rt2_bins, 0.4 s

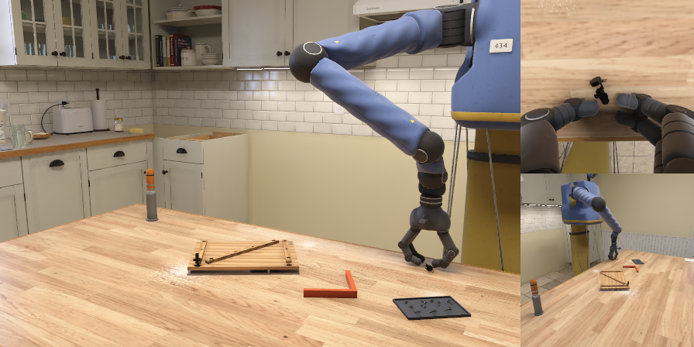R 494 -159 6, 0 1 -100, -8 -100 -1, 25, tips 0 -24 159, 15 23 160, -15 23 160. Base. Camera 1839 131 523, -83 -53 -19, -54 84 0

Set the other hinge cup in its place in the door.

0 129 129 125 128 128 128 214 128 128 128 128 128 128 128 128 128 128 128 128
